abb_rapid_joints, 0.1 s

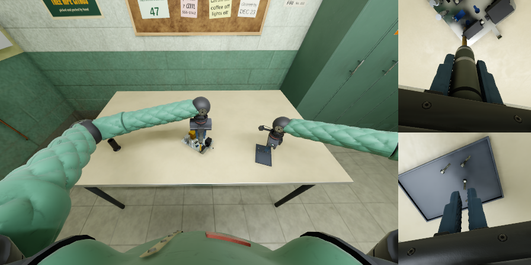R joints 68 71 -94 113 72 -70 163, 625 -436 45, 0 0 -100, 89 -46 0, 10. L joints 64 29 -78 114 68 -97 81, 636 -18 159, 0 0 -100, 0 -100 0, 30. Torso joints 737. Base. Head -1 47. Camera 143 -5 735, 67 -1 -74, -1 -100 0
T_ROB_R: MoveAbsJ [67.6,70.7,-94.4,112.9,72.0,-69.8,163.1], vmax, fine, tool0;
T_ROB_R: g_MoveTo 10.2;
T_ROB_L: MoveAbsJ [64.2,28.8,-78.3,113.8,68.4,-97.3,81.3], vmax, fine, tool0;
T_ROB_L: g_MoveTo 29.7;
Set_torso [737.4];
Set_base [0.0,0.0,0.0];
Set_head [-0.6,47.3];

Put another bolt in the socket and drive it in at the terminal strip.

T_ROB_L: MoveAbsJ [64.0,28.7,-78.3,113.6,68.2,-97.2,81.3], vmax, fine, tool0;
T_ROB_L: g_MoveTo 0.2;
